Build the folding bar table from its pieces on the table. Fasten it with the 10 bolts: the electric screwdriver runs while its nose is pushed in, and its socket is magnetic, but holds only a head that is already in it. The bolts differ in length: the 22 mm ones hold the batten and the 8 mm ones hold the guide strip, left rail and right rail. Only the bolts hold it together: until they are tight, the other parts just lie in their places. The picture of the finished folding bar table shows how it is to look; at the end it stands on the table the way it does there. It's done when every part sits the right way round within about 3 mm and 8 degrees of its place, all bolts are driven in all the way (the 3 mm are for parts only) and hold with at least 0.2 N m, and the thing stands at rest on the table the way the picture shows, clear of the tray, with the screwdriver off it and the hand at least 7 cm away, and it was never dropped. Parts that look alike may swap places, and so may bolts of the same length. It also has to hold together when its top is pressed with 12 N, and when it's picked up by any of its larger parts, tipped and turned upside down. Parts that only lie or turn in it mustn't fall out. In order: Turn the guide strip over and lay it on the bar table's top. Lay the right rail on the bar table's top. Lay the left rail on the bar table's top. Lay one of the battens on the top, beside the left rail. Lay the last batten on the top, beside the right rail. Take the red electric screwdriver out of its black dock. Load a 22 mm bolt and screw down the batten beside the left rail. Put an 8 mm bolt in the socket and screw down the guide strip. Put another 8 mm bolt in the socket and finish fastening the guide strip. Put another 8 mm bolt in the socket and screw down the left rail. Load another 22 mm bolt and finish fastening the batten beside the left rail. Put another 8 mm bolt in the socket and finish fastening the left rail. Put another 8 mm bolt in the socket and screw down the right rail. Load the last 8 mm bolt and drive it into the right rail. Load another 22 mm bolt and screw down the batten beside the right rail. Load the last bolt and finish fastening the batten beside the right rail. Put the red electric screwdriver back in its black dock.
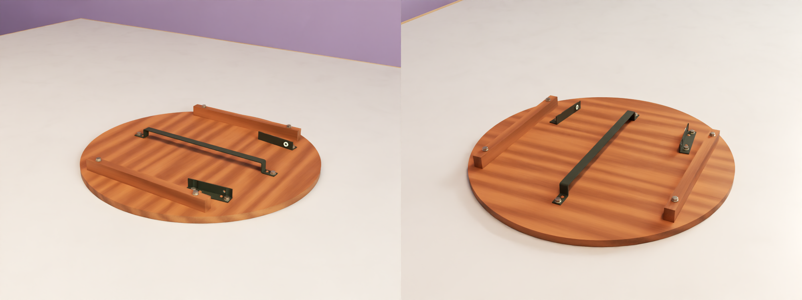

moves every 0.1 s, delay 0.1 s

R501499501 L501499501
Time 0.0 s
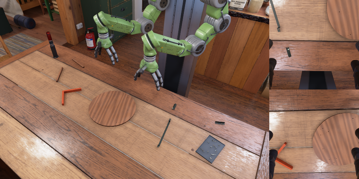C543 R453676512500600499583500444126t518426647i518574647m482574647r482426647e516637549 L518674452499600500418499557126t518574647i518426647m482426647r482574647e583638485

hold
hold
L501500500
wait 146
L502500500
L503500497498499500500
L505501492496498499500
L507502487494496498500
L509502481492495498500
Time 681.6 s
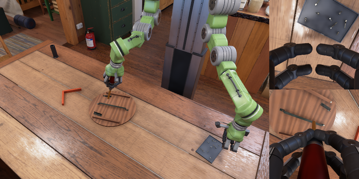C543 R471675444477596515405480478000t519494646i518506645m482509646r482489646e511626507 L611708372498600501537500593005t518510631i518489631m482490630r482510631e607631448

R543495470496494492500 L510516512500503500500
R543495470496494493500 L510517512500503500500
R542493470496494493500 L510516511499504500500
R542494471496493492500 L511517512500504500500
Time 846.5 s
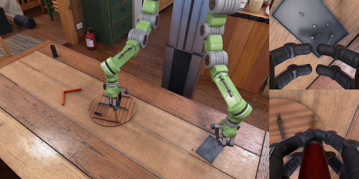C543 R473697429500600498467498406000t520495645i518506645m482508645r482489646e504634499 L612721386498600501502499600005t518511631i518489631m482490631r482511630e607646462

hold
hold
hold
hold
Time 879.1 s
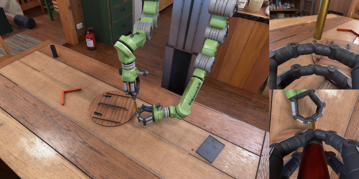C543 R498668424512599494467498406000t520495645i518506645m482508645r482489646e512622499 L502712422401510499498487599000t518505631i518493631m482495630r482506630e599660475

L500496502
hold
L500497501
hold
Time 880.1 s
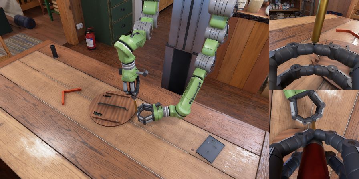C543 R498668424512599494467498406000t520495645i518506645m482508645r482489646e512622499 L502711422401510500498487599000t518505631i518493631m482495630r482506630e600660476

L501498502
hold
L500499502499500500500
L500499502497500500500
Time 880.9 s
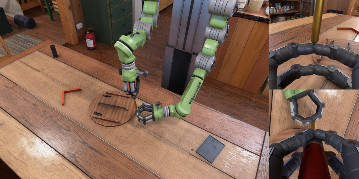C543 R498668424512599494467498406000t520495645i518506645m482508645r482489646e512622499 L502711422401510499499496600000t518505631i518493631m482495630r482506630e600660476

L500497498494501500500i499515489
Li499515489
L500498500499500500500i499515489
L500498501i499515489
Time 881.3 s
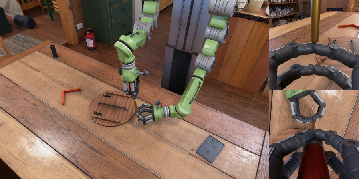C543 R498668424512599494467498406000t520495645i518506645m482508645r482489646e512622499 L502710421401510500500504600000t518505631i518493631m482495630r482506630e600660476

Li499515489
Li499515489
Li499515489
Li499515489
Li499515489
Li499515489
R501500501499495500500 Li499515489
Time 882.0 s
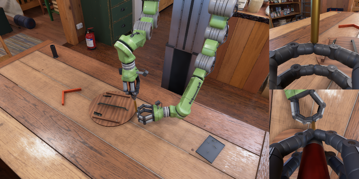C543 R498668424512599494467498406000t520495645i518506645m482508645r482489646e512622499 L502710421401510499500504600000t518505631i518493631m482495630r482506630e600660476

R501500501498482501500 Li499515489
R501500501497470501500 Li499515489
R501500501496464501500 Li499515489
R501499501495465501500 Lt501493496i499515489
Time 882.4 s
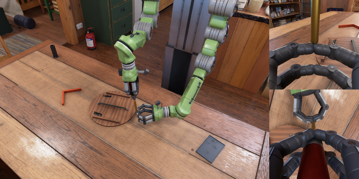C543 R498668424512599494489496401000t520495645i518506645m482508645r482489646e511623498 L502710421401510499500504600000t518505631i518493631m482495630r482506630e600660476

R501500502496472501500 Li499515489
R500500502499488501500 Li499515489
R500500502502511500500e499502498 Li499514489
R500499501504532498500 Lt500492494i500512493m500512493
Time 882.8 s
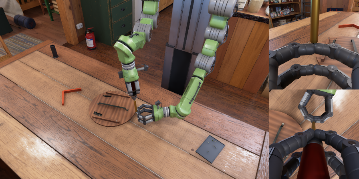C543 R498668424512599494524492403000t520495645i518506645m482508645r482489646e511624498 L502710421401510499500504600000t519505631i518495630m482495630r482506630e600660476

R500500501505545497500
R500499502506551498500 Li500511493
R501500502506552498500 Lt500495497i500508495m500508495r500491495
R501499502506550497500 Lm500509495
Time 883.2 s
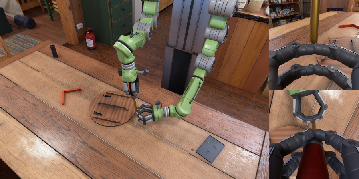C543 R498668424512599494461499408000t520495645i518506645m482508645r482489646e512621499 L502710421401510499500504600000t519504630i518495630m482495630r482506630e600660476

R501499502505545497500e500494501 Lt500494496i500509494m500510494r500490494
R500499501503533498500 Lt500493496i500510494m500511494r500489494
R500499501501510500500 Lt500493495i500511493m500512493r500488493
R501499501499488501500 Lt500494496i500510494m500510494r500489494
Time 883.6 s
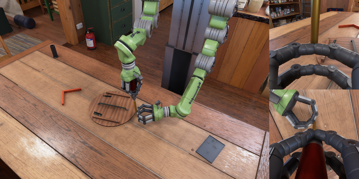C543 R498669423511599494420506440000t520495645i518506645m482508645r482489646e512619500 L502710421401510499500504600000t519504630i518495630m482495630r482506630e600661476

R501499501497472501500 Lt500493496m500511493r500488493
R501498501495465501500 L501500501t500493495i500511493m500512492r500488492
R501498501495464501500
R501499501496470501500
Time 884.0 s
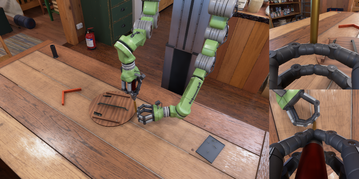C543 R498668424512599494442502419000t520495645i518506645m482508645r482489646e512620499 L502710421401510499500504600000t519504630i518495630m482495630r482506630e600660476

R500498501498483501500 Lt500492495
hold
R501499501500499500500
R501499501
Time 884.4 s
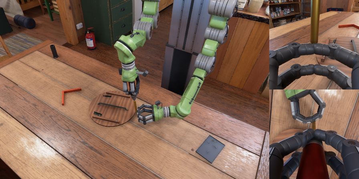C543 R498668424512599494467498406000t520495645i518506645m482508645r482489646e512622499 L502710421401510499500504600000t519504630i518495630m482495630r482506630e600661476

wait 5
Lt500494496i500509494m500510494r500490494
Lt500495497i500508495m500509495r500491495
Lt500496497i500507496m500507496r500492496
Lt500496498i500506497r500493496
L500500501t500497498i500505497m500506497r500494497
L500501501
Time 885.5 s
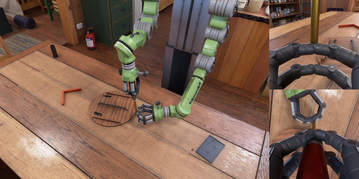C543 R498669424512599494467498406000t520495645i518506645m482508645r482489646e512622499 L502710421401510499500504600000t519504630i518495630m482495631r482506631e600661476

L500502501m500505497
L501503501i500504498r500495497
R500498501 L501505501t500497498
L501506501m500505497
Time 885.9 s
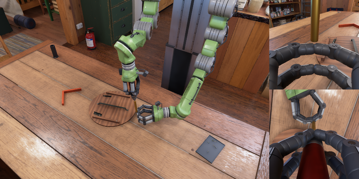C543 R498669424512599494467498406000t520495645i518506645m482508645r482489646e512622499 L503712421401510500500504600000t519505630i518495630m482495631r482506631e600661475

L501506501
L501505500
L501503501
hold
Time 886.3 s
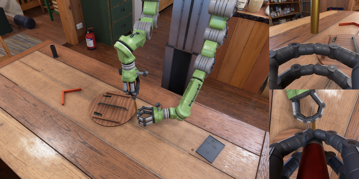C543 R498669424512599494467498406000t520495645i518506645m482508645r482489646e512622499 L503714421401510499500504600000t519505630i518495630m482495631r482506631e599661474

hold
hold
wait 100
B500499500
B500491500
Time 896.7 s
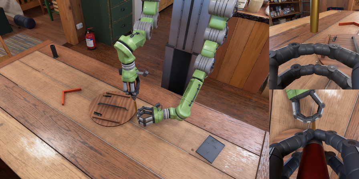C543 R498669424512599494467498406000t520495645i518506645m482508645r482489646e512622499 L503714421401510499500504600000t519505630i518495630m482495631r482506631e599661474

B500478500
B500464500
B500453500
B500446500
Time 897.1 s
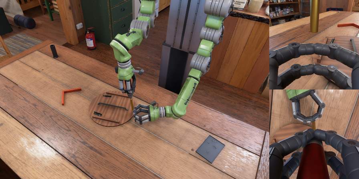C543 R491668428511599494467498406000t520495645i518506645m482508645r482489646e505622503 L495714426400510500500504600000t519505630i518495630m482495631r482506631e592661478

B499442501
B499445501
B500452500
L504499498 B500462500
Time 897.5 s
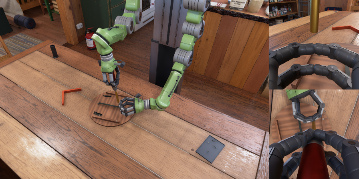C543 R468668445512599494467498406000t520495645i518506645m482508645r482489646e482622519 L473714442401511499500504600000t519505630i518495630m482495631r482506631e570661494

B500476500
B500490500
hold
hold
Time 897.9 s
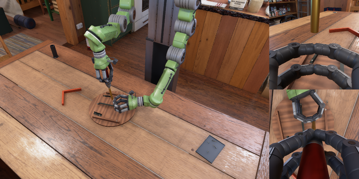C543 R463669448512599494467498406000t520495645i518506645m482508645r482489646e477622522 L468714445401511499500504600000t519505630i518495630m482495631r482506631e564661498

hold
hold
hold
hold
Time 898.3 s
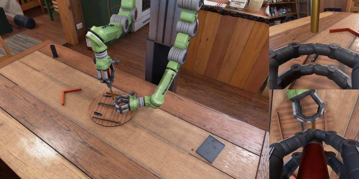C543 R464668447512599494467498406000t520495645i518506645m482508645r482489646e477622522 L469714445401510499500504600000t519505630i518495630m482495631r482506631e565661498

hold
hold
hold
hold
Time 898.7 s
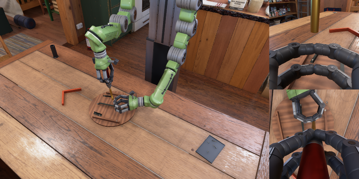C543 R464669447512599494467498406000t520495645i518506645m482508645r482489646e477622522 L469714445401510499500504600000t519505630i518495630m482495631r482506631e564661498

hold
hold
hold
hold
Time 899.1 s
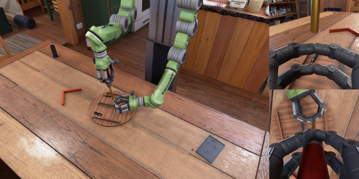C543 R464668447512599494467498406000t520495645i518506645m482508645r482489646e477622522 L469714445401510499500504600000t519505630i518495630m482495631r482506631e564661498

hold
hold
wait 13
Lm500504497
L501500499499501498500t500500499i500501499m500502498r500498498
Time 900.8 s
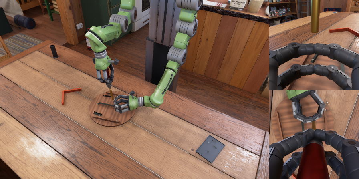C543 R464669447512599494467498406000t520495645i518506645m482508645r482489646e477622522 L469714445401510499500504600000t519505630i518495630m482495631r482506631e564661498

R500497501 L503501497498503495500t500504499i500497499m500497499r500502499
R500496501 L505501493496505490500t500507500i500493500m500494500r500506500
R500495501 L506503490493507486500m500494500
R501494502 L508505486491510481500
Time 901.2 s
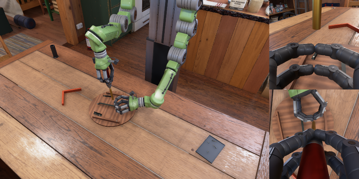C543 R464668447512599494467498406000t520495645i518506645m482508645r482489646e477621522 L470715443402518503504507600000t519509630i518492629m482492630r482508630e564660497

R501493502 L510506483490512476500
R500492502 L511507481489513473500
R500492501 L511508480488514472500
R500492501 L510507480487514471500
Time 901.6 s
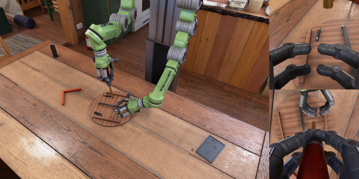C543 R464665447512599494467498406000t520495645i518506645m482508645r482489646e477620522 L474719436416552515527517595008t519512631i518488630m482488630r482512631e560655488

R500492501 L510507481487514471500
R500492501 L510507481487514471500
R500492502 L510508481488514471500
R501492502 L509509482488514471500
